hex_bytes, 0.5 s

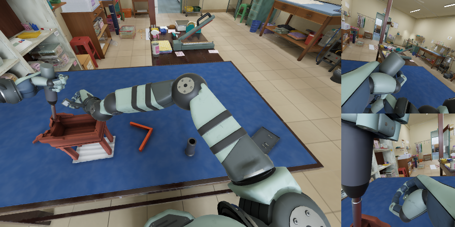R -394 377 394, -90 44 -2, -10 -16 98, 0, tips 15 34 90, 16 42 91, 6 37 57, -8 35 50. L -309 255 347, 92 38 14, 14 3 -99, 0, tips 29 -54 86, 17 -30 59, 5 -30 58, -8 -27 53. Base. Head -23 48. Camera 1361, 0 74 67, 100 0 0

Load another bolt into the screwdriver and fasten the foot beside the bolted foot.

6CF81D4FC8827DA752F317FF7978167EF88C80D8017FF8408007F4843A1189977080F93F806FFF800800800800800800800800800800800800800800800800800
